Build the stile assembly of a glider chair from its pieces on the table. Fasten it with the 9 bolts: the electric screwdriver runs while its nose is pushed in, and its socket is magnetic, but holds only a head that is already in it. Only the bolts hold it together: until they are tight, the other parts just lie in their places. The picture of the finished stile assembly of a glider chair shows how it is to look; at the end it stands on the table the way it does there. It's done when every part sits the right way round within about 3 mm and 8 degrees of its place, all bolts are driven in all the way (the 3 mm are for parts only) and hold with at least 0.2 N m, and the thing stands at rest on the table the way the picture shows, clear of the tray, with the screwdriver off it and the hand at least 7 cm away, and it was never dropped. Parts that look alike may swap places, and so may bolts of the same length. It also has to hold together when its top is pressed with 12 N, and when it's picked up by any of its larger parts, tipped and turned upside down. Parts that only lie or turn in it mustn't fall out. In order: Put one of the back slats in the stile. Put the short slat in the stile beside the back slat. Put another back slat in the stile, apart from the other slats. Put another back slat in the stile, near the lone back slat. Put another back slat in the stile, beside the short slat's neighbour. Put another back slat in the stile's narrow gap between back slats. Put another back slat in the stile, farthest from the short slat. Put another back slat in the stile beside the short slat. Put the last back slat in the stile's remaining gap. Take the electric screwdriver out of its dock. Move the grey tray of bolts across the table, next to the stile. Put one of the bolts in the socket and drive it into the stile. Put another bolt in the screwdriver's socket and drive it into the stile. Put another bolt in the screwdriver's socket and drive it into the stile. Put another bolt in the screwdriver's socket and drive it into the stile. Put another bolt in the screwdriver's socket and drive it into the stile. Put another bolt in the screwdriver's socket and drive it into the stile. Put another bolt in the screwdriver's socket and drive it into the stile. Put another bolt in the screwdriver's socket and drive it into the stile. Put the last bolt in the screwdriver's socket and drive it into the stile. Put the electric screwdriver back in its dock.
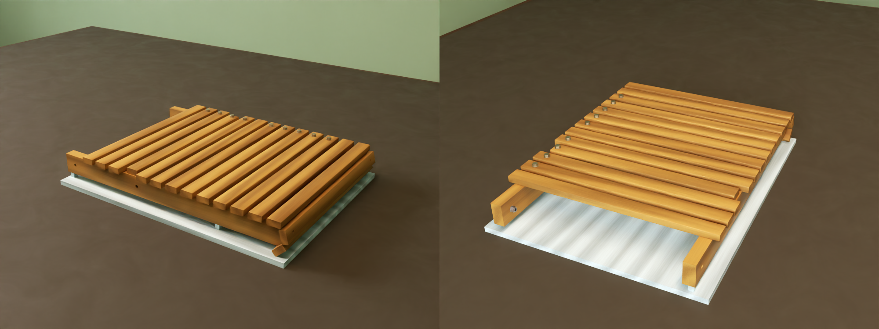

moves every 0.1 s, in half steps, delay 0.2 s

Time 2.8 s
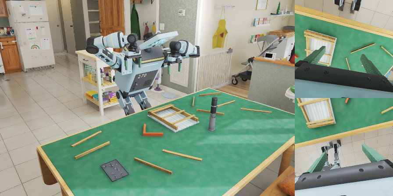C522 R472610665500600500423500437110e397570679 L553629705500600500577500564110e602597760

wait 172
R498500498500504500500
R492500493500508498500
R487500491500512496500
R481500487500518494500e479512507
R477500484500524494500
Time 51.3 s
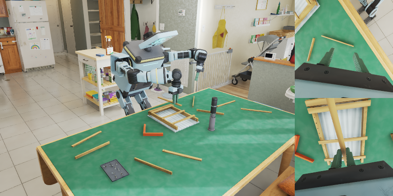C522 R549669638499600499578501562015e474621652 L607659746478594474516529594059e617616836

R489508455494598502500 Le500496502
R489506455492596501500
R491504457492594499500
R491516459492592499500
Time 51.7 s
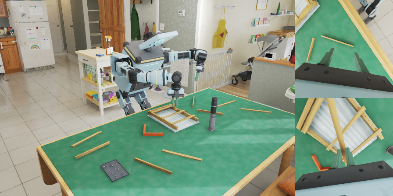C522 R546671628496600498600504494015e476620653 L607659746478594474515529594059e617616836

R493516461492582499500
R494526471494562500500
R497536482496540500500
R499542492498520500500
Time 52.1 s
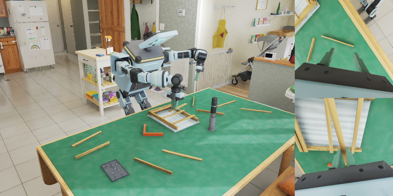C522 R545673618494600496570501429015e479621655 L607659746478594474516529594059e617615836

R500540498498508500500
R500530500
R500518502
hold
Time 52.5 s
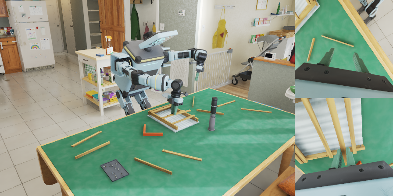C522 R544682616493600495559500420015e480625656 L607659746478594474516529594059e617615836

R500502500
hold
hold
hold
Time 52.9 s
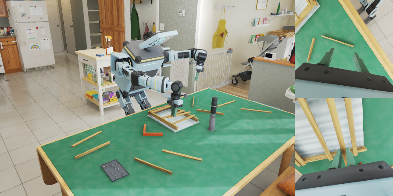C522 R544683617493600495560500420015e480626656 L607659746478594474516529594059e617615836

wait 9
R500502500
R502506502
R504510504502500500500
R506514504
R508516507
R506512504
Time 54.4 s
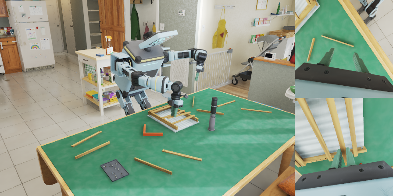C522 R545685617493600495560500420015e481626656 L607659746478594474516529594059e617615836

R502506502
R498504502
hold
R496502502
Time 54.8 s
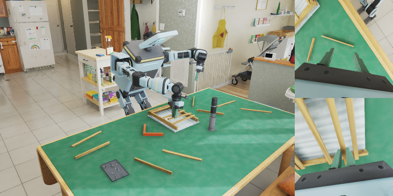C522 R546687618493600495560501420015e481628657 L607659746478594474516529594059e617615836

R496502502
R496504504
hold
R500502502
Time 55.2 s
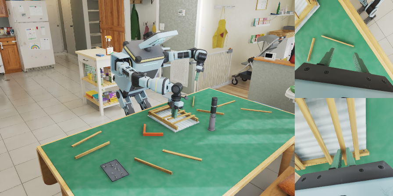C522 R545688618493600495560501420015e480628656 L607659746478594474516529594059e617615836

R502502500
R502502498
R502502496
R502502496
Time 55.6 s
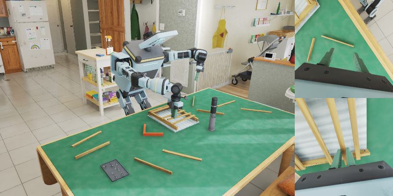C522 R545688618493600496560501420015e480628656 L607659746478594474516529594059e617615836

R502504496
R500504498
R498502500
R496500502
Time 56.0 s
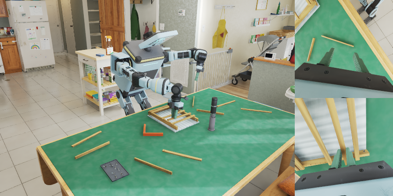C522 R545689618493600496560501420015e481628657 L607659746478594474516529594059e617615836

R496502502
R496502502
R498502504
R498502502
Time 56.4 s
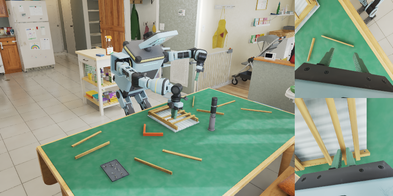C522 R545689618493600496560501420015e480629656 L607659746478594474516529594059e617615836

R500502498
R500502496
R502502496
R502502496
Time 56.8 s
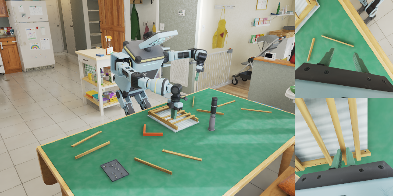C522 R544689618493600496560501420015e480629656 L607659746478594474516529594059e617615836

R502502496
hold
R498502498498502500500
R496502500
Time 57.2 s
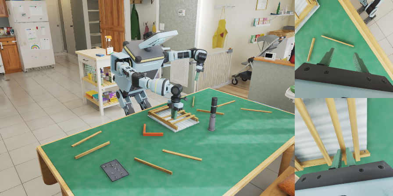C522 R545690618493600496560501420015e481629657 L607659746478594474516529594059e617615836

hold
hold
hold
hold
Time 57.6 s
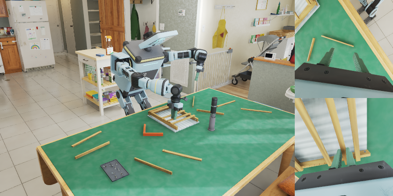C522 R545690618494600495560500420015e480629656 L607659746478594474516530594059e617615836

R496500498
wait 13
R498502500
R498504500
R498506500
R500504500
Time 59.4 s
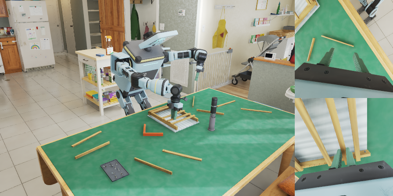C522 R544690618494600495560500420015e480629656 L607659746478594474516530594059e617615836

hold
R500502500500500500514
R500500500500500500505
hold
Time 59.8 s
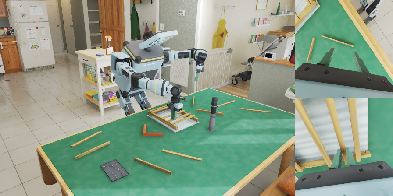C522 R544691618493600495559500420015e480630656 L607659746478594474516529594059e617615836

hold
R500500502
hold
hold
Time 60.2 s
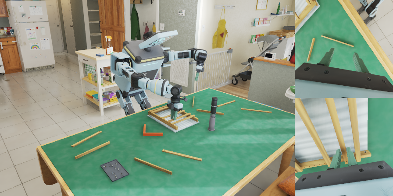C522 R544691618493600495559500420020e480630656 L607659746478594474516529594059e617615836

R500498500
R502492500500500500503
R502480500
R500466500500500500508
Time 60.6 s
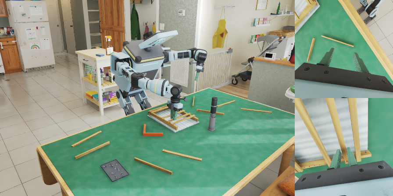C522 R544690618493600495559500420022e480629656 L607659746478594474516529594059e617615836

R498448500
R498436500500500500510
R500430498
R500436498502500500503
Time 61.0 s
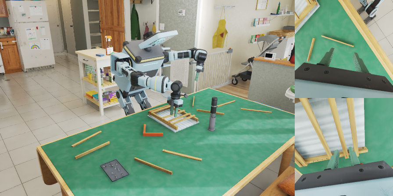C522 R544680618494600495559500420041e479624655 L607659746478594474516529594059e617615836

R498450500
R498470500
R500486500
hold
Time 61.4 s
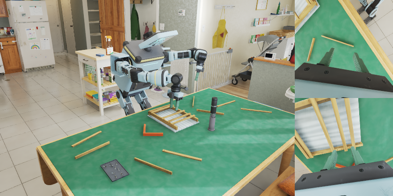C522 R544669618494600496559500420044e479619655 L607659746478594474516530594059e617615836

hold
hold
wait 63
R496500502500498500504 L500502498500500500505
R489498507500496498500 L503504492498504496500
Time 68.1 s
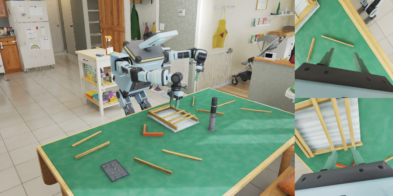C522 R544669618494600496559501420044e479619655 L607659746478594474516529594059e617615836

R477496514502492496500 L507510480497510492500
R458492525507484492500 L514518467493518485500
R439488536509478489500 L524524452491524481509
R425486543509472487500 L531528438490532475500
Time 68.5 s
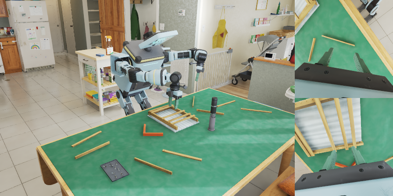C522 R541668620496600496563500423048e469619651 L608661743481594474522530593064e618616833

R418488548509470485504 L533532428488536471506
R416488552509470483500 L536534424488538469500
R414488556507470482506 L538532425490538467507e509502438
R414488552507468482500e381504507 L535534426493536465500
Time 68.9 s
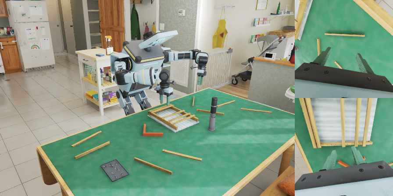C522 R525665629507600502578496437052e443622646 L615667729491595470549531582079e621618821

R416488550507468482503 L535534426493536465507
R416486548505470480500 L535534426494538466500
R418486550505470480500 L535536428496536468505
R427486545503472482500 L531528438498530472500
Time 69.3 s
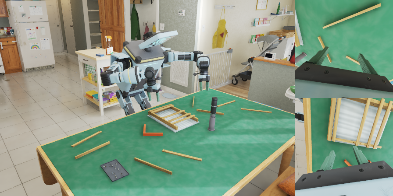C522 R509662639517598508588489453057e424623647 L622673715504594466573521566093e621618811

R439490538503476486503 L526524452498524476500
R458492527503484490500 L518518467499516482500
R477494516502492494500 L511512481501510490500
R489498509
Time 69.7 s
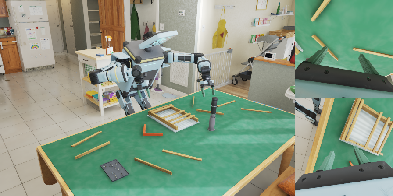C522 R492660649528595515593477472060e401622656 L629680701516591462589503545098e621621798

R496500504500498500500 L500502498498500498504
R500500500
L500500500500500500500
hold
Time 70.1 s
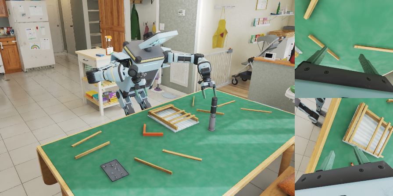C522 R489659651530594516593475475060e399622657 L630681699518591462591500542102e621622797

hold
hold
L500500500500500500503
hold
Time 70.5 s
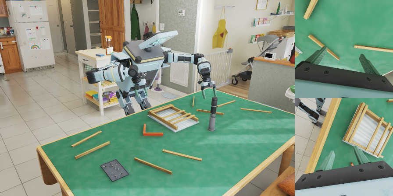C522 R490659651529594516594475475060e399622657 L630681699518591462591500542102e621622797

L500500500500500500494
hold
hold
hold
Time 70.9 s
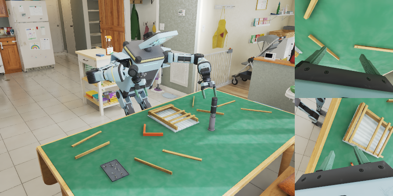C522 R490659651529594516594475475060e399622657 L630681699518591462591500542099e621622797

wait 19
L500500496500498500496
L499502488502492502500
L498504476502484502487
L495508458504474504500
L492512439506462506481
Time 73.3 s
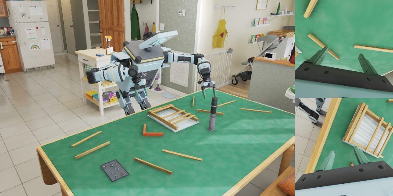C522 R490659651529594516594475475060e399622657 L629682697518591463589501546088e620622793

L490512423507450509500
L488514417508444507479
L488514419506446504500
L489518425506450502488
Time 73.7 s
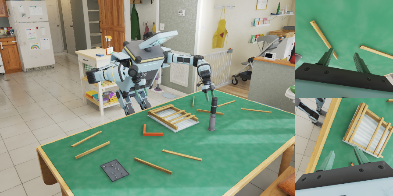C522 R490659651529594516594475475060e399622657 L628684686523593472574502567063e615623778

L492524439504458500500
L493532455502468500500
L498534474502480500500
L501532488500490498500
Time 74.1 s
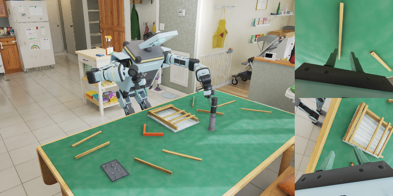C522 R490659651529594516594475475060e399622657 L626688670528595486545501589037e600626754

L500524496
L500516500500500500503
L500508500500500500500
L500502500500500500495
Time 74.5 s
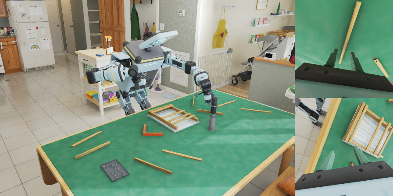C522 R490659651529594516594475475060e399622657 L626695666529595489536500593037e592630746

hold
hold
hold
hold
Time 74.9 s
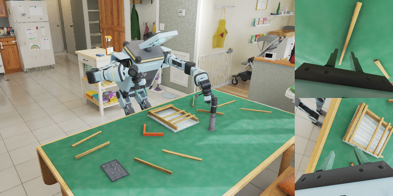C522 R490659651529594516594475475060e399622657 L626695666529595489536500593035e592630746

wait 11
L500502500
L500506500
L500512500
L502518500
L502522500
L500520500
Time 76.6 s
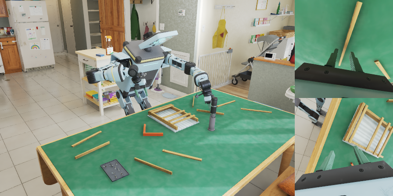C522 R490659651529594516594475475060e399622657 L626697667529595489536500593035e591632746

L498514500
hold
hold
L500500500500500500464
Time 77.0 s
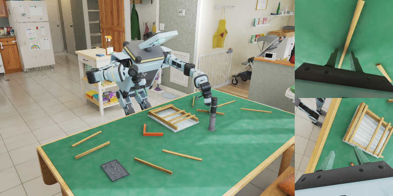C522 R490659651529594516594475475060e399622657 L626701667529595489536500593035e590633745

hold
hold
hold
hold
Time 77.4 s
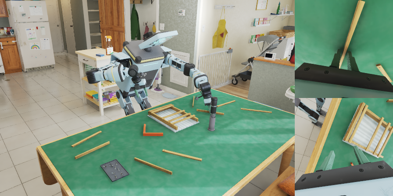C522 R490659651529594516594475475060e399622657 L626701667529595489536500593007e590633745

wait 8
R502500500500500498503 L500496500
R508498503502498496500 L502488500
R516496507504496494491 L502476500
R525494514507494492500 L500462500
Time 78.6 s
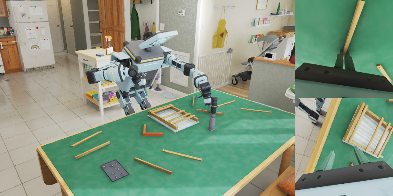C522 R490659651530594517593475475063e399622657 L626701667529595489536500593006e590633746

R535492521507492486490 L494450504500496502500
R544490525509492481500 L481444511499484508500
R552486532512490477492 L464444519501468516500
R558484536514486475500e521504491 L444450530502452526500
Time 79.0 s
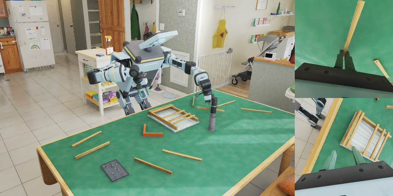C522 R495658653535591522593470478048e401623656 L625693667529595489535500594006e593629747

R560482536514486475493 L427458537506438531500
R562482537512488473500 L417460544510428533500
R562484537512488471492 L410464548516422533500
R560480536512488471500 L410460546520422532500
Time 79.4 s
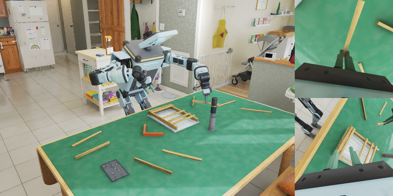C522 R508654662549580536587454483033e407626653 L612681674512599499495501600006e597622751

R558480536512488471492 L411462544524422530500
R558480534512490471500 L411462544528422526500
R558480536512490471494 L410462546534422525500
R556482536510490473500e533522490 L412460548539426521500
